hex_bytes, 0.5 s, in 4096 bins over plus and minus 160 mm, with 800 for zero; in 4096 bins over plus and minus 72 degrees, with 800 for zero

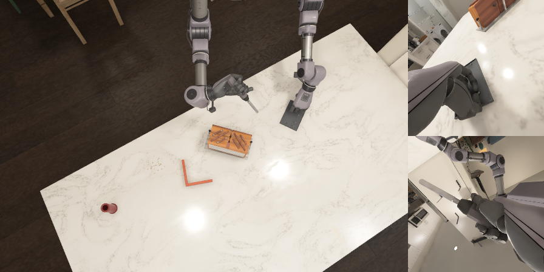R 166 939 449, 71 -46 -54, 59 -2 80, 0, tips 63 97 78, 20 33 77, 5 29 63, -10 28 60, -27 40 71. L 470 1359 568, 0 100 -1, 38 0 92, 0, tips 16 -36 107, 22 -56 109, 5 -44 74, -11 -40 66, -27 -37 59. Base. Camera 1358, 0 96 29, 100 0 0

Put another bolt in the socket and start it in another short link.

800800800800800800FFF800800800800800800800800800800800800800800800800800800800800800FFF8047DB7FA7FA8277F78007FF7CB8007FF7CA8017FF7D2800800800
